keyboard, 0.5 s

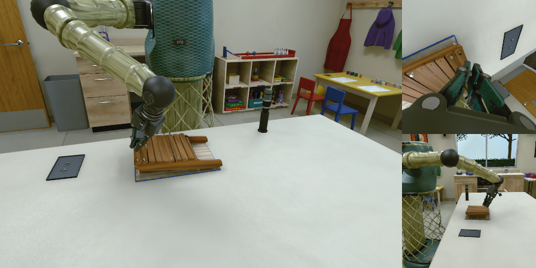R -198 386 703, -39 85 36, -82 -50 29, 6. Base. Camera 517, 1 45 89, 100 -2 0

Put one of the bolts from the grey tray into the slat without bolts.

> d113 f2 s17 i13 q20 l22 x6
